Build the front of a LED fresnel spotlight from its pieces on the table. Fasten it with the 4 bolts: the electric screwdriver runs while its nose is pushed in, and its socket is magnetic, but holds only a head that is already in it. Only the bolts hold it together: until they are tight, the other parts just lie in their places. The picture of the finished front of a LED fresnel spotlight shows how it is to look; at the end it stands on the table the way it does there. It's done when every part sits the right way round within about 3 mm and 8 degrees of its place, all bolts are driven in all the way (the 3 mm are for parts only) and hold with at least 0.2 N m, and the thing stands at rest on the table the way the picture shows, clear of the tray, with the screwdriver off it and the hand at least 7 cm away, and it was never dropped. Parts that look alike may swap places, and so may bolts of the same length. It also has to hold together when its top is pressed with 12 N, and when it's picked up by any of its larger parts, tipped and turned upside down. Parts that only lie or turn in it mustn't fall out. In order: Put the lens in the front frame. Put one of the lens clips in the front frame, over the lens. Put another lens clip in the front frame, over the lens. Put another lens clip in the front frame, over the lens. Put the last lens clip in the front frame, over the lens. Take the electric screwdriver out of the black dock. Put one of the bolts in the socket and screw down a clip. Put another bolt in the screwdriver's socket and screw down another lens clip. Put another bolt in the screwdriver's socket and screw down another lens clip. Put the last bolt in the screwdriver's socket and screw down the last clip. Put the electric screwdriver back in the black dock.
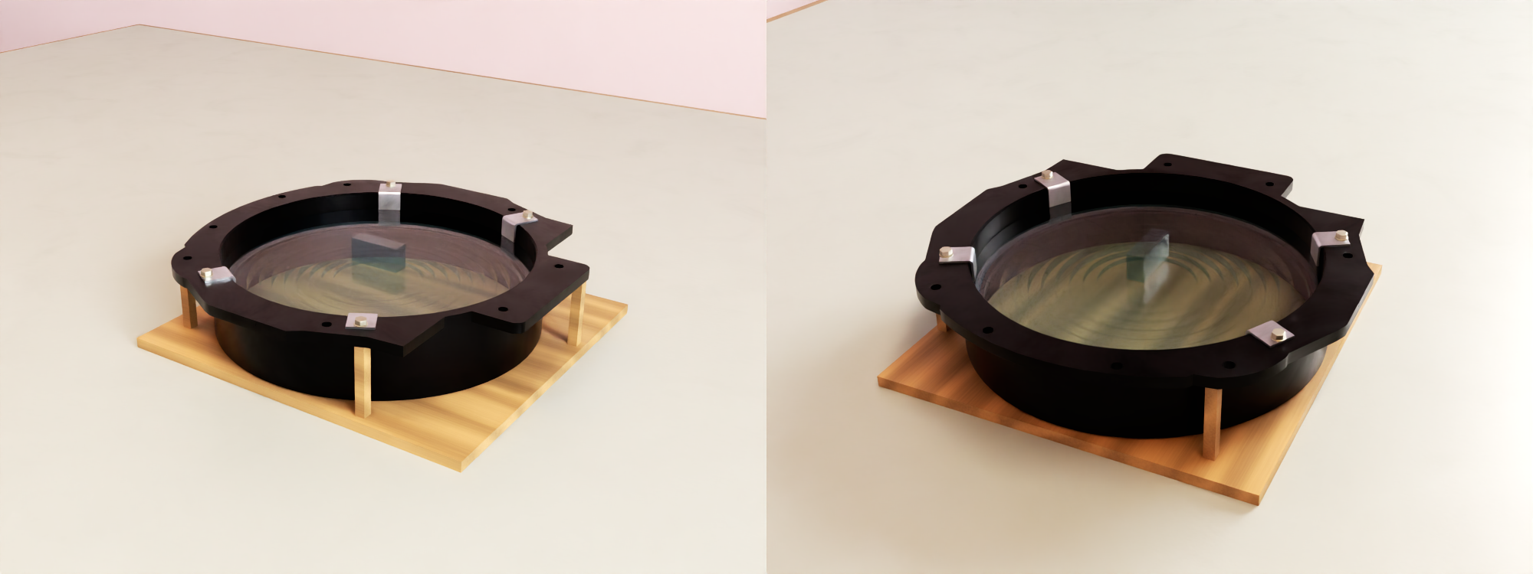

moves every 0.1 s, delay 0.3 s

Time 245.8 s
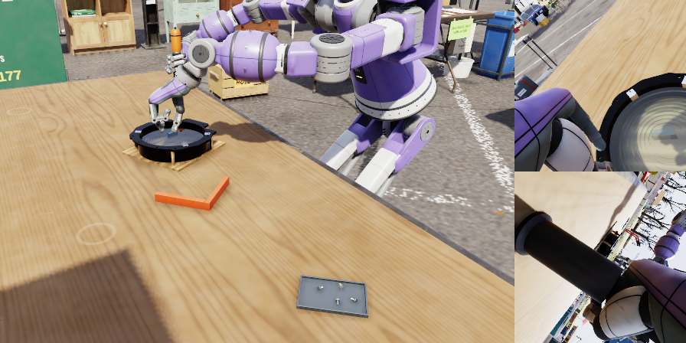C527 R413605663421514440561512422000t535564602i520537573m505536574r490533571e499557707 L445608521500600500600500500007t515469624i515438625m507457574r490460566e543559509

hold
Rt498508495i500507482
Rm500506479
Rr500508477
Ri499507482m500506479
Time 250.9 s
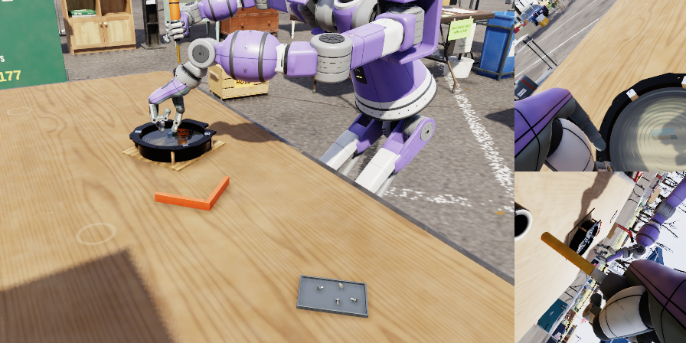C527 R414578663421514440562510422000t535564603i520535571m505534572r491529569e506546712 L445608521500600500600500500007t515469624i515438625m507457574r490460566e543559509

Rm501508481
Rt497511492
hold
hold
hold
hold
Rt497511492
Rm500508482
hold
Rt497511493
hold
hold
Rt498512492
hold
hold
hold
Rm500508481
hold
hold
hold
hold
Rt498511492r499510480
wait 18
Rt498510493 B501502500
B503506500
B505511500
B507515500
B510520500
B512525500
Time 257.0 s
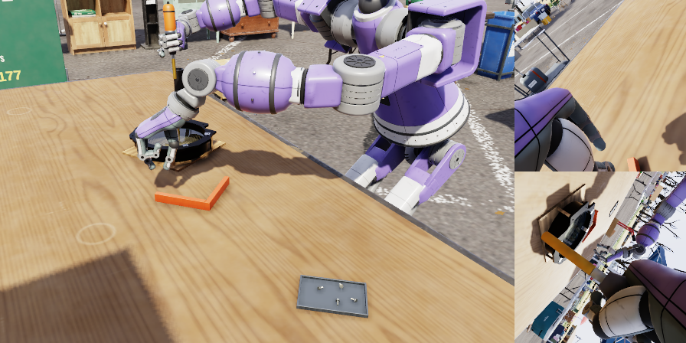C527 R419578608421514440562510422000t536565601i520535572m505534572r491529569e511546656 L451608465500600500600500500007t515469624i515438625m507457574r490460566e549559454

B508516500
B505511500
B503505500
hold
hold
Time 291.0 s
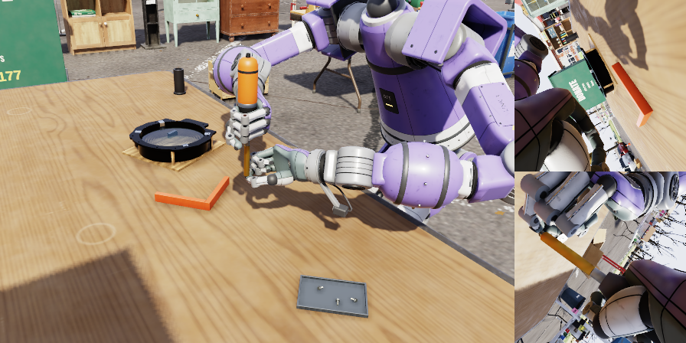C527 R489578436438516423578521442000t536565602i520536571m506533572r491529568e485579556 L497606448404521480520496402000t517460606i519447608m507457569r490459561e620588427

hold
hold
L500499499
hold
Ri499507481 L500499498
Rm499509485r498511482 L500500498
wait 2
Li501502498
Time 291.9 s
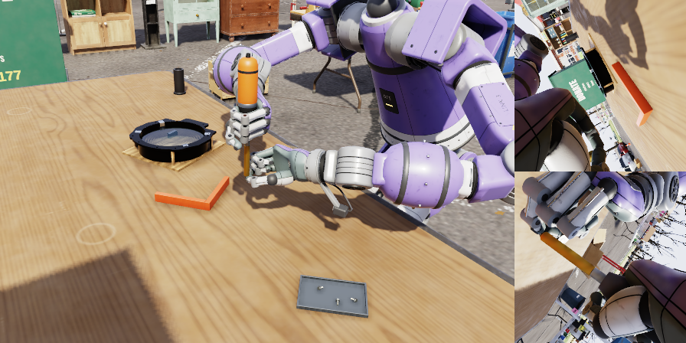C527 R489578436438516423578521442000t536565602i520536572m506533572r491529568e485579556 L497605447404521480520496402000t517460606i519447608m507457569r490459561e620588427

R501499500501500500500r499511482
Rm500509485
hold
hold
Rr500511482
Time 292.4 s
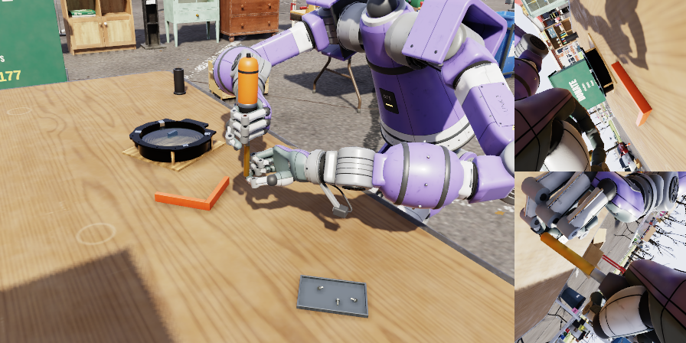C527 R489578435438515423578521442000t536565602i520536571m505533572r491529568e485579556 L497605447404521480520496402000t517460606i520447608m507457569r490459561e620588427

Rm501509485
hold
Li500502499
hold
hold
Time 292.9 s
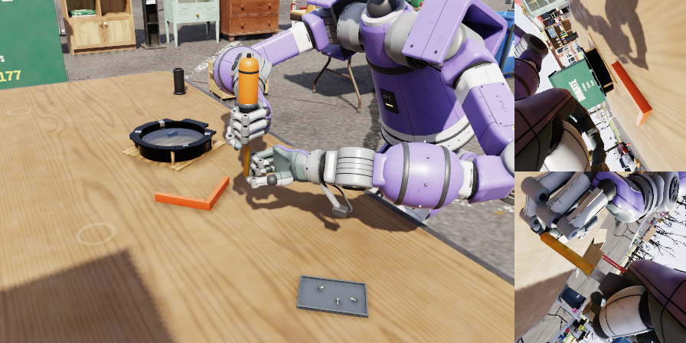C527 R489578435438516423578522442000t536565602i520536571m506533572r491529568e485579556 L497605447404521480520496402000t517460606i520447608m507457569r490459561e620588428

hold
hold
Rt498508495
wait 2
Rm500509485
Rr499511482
hold
L500499501
hold
L500498500
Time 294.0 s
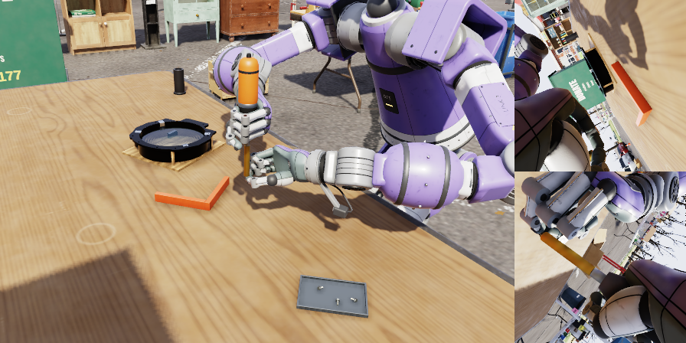C527 R489578435438516423578521442000t536565602i520536572m506533572r491529568e485579556 L497605447404521480520496402000t517460606i519447608m507457569r490459561e620588428

hold
L500499500
hold
hold
Lt501498500
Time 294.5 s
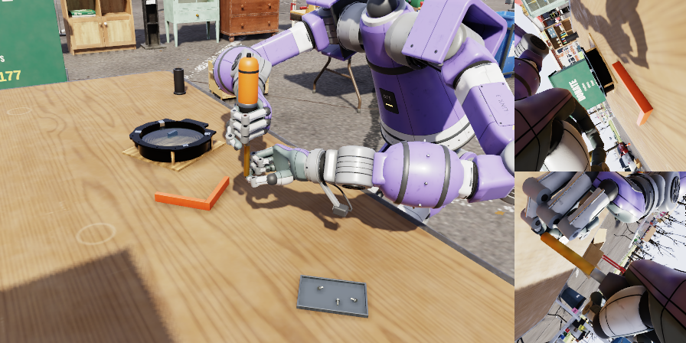C527 R489578435438515423578521442000t536565602i520536572m506533572r491529568e485579556 L497605447404521480520496402000t518460606i519447608m507457569r490459561e620588427

hold
Lt500499500
L500501500
L500503500
L500505500
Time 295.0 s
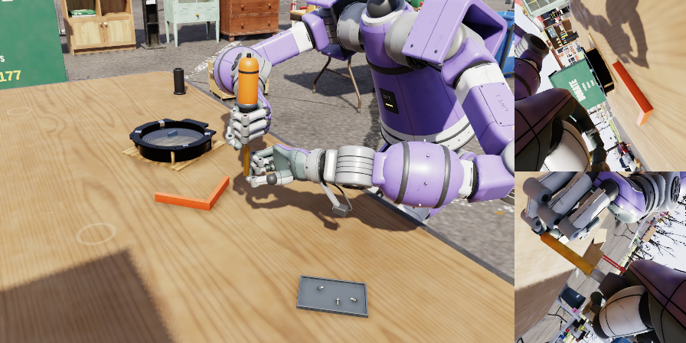C527 R489578435438515423578521442000t536565602i520536572m506533572r491529568e485579556 L497605447404521480520496402000t518460607i519447608m507457569r490459561e620588427

L500505500
hold
R500499501 L500501500t500498499
hold
hold
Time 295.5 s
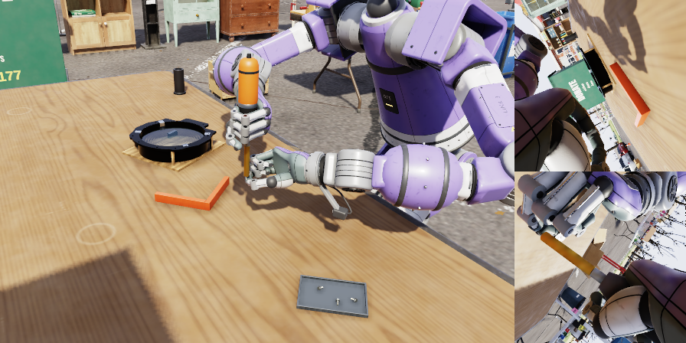C527 R489578435438515423578521442000t536565602i520536571m506533572r491529568e485579556 L497607447404521480520496402000t518460606i519448607m507457569r490459561e620589428

Lt500499499
hold
Rm499509485
Li500501500
hold
hold
Rm500509485
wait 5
Rm501509485
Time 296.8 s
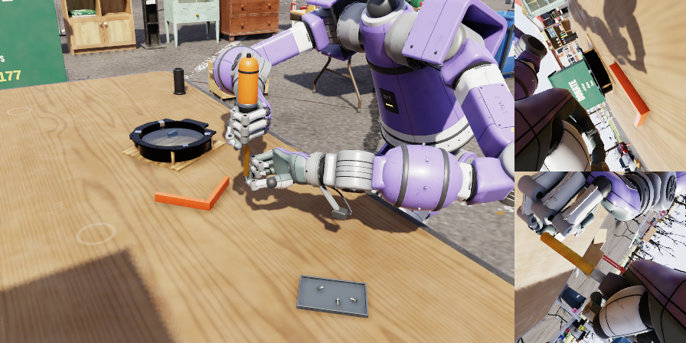C527 R489578436438515423578522442000t536565602i520536571m506533572r491529568e485579556 L497607447404521480520496402000t518459606i519448607m507457569r490459561e620589428

hold
hold
hold
hold
hold
hold
Ri499507480
hold
Rm500509485
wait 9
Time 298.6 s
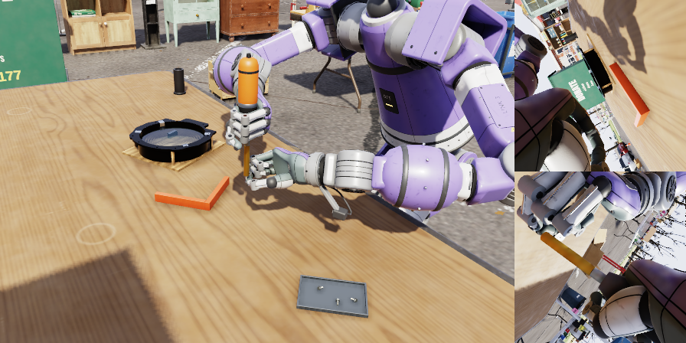C527 R489578436438515423578522442000t536565602i520536571m506533572r491529568e485579556 L497607447404521480520496402000t518459606i519448607m507457569r490459561e620589428

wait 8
Lt500498499i500502499
R499495501 L502503500t501493496i501506496
R497490504 L505506500500500499500t502487492i502511492m500499499r500500499
R488492513e493490515 L513507499501499497500t502483489i503514490m500500497r500499497
R477498524e490489528 L521504495501498494500t502484490i503514491
R469503533m499509485e490488539 L523504485503495486500t502486491i502513492m500500497r500499497
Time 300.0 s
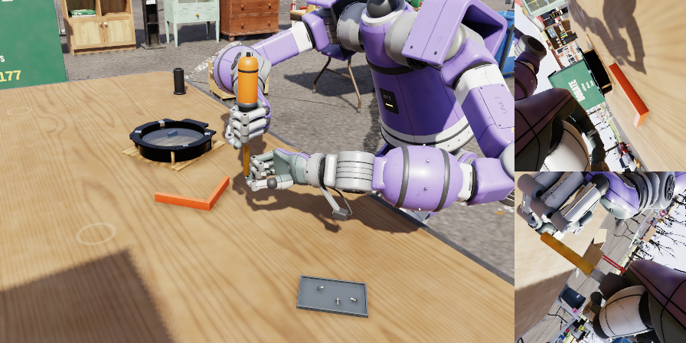C527 R488577436438515423578522442000t536565602i520536571m506533572r491529568e485578556 L497608447404521480520496402000t518459606i519449607m507457569r490459561e620589428

R466505539e491485545 L521507473506492477500t503485489i503514490m500500497
R465504541e493480546 L517508464508489473500t502487491i502511492m499500500r500501500
R463505541e495476545 L516511460509488471500t501494496i501505497m499500505r500502504
R463505541m500509485e497472543 L515511459510489471500t500503500i499496500m500501508r500501505
R464505541 L514511459511489472500t500502500i499497501m500500507r500501506
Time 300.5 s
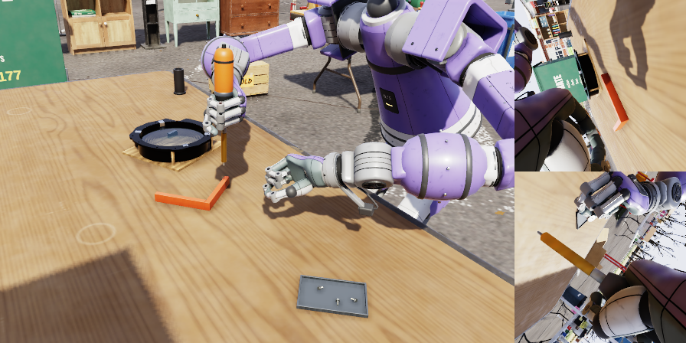C527 R473578452438515423578522442000t536565602i520536571m505533572r491529568e480571576 L508612437417549473529497404000t518458606i519449607m507456565r490458557e626574422

R464505542 L514512460513489473500t500504500i499495501m500500502r500501505
R466505542 L514512460513488473500i500498500m500500502
R469507544 L515512458514488473500t500503500i500498500m500499502e472501496
R473507545m501509485 L515513459515489475500i500498500
R475506548 L514513461515490477500
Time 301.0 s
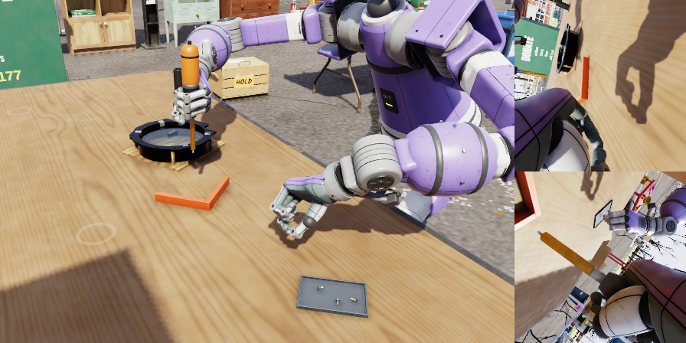C527 R454581474438515423578522442000t536565602i520536571m505533572r491529568e481564596 L518620416458587476547498412000t518462606i519444608m506457573r490460565e619571420

R476504548 L512512466514491480500
R478505549 L508509475511493485500
R480506550i499507481 L505506484507496490500
R482506551 L503503492503498495500
R484506552r499511483
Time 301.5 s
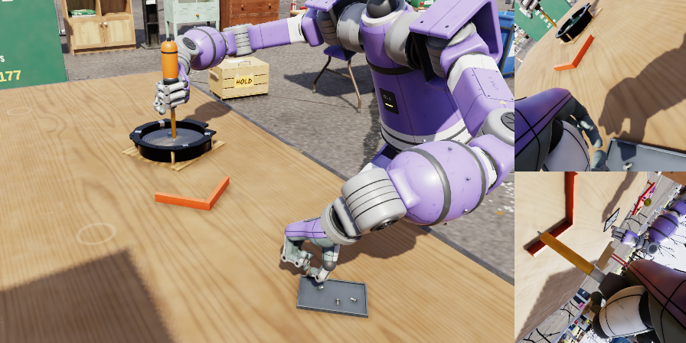C527 R440584499438516423578522442000t536565602i520536571m506533572r491529568e488570612 L527627398496600497562501421000t518463606i519442608m506456574r490460566e601572419

R486506553
R487505552
R488505552
R488506552
R489506550
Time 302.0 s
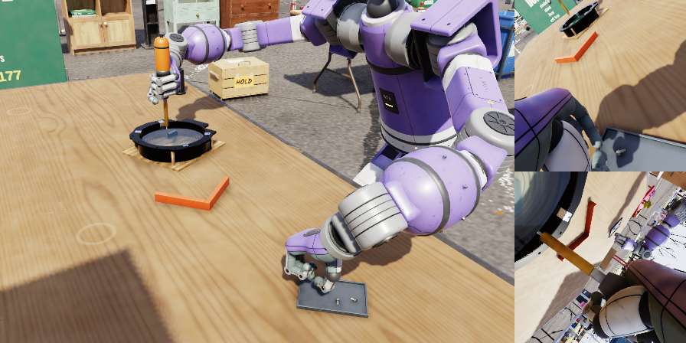C527 R432586523438515423578522442000t536565602i520536571m506533572r491529568e495569622 L528627396500600500563500422000t518463606i519442608m506456574r490460566e597572419

R490506545
R493504533
R496503521
R499502510
R500501503
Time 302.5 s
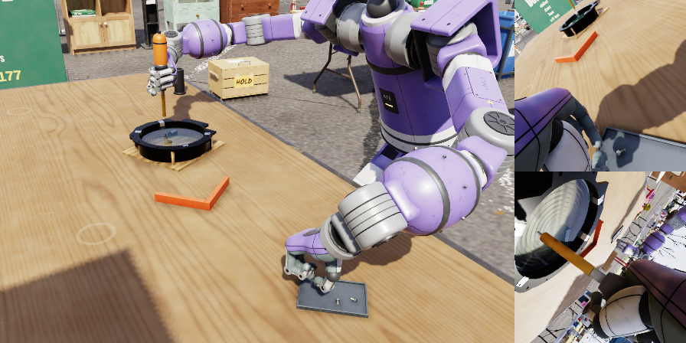C527 R425589548438515423578522442000t536565602i520536571m506533572r491529568e500565629 L528627396500600500563500422000t518463606i519442608m506456574r490460566e597572419

hold
Rm500509485
R501499500500500499500
hold
hold
hold
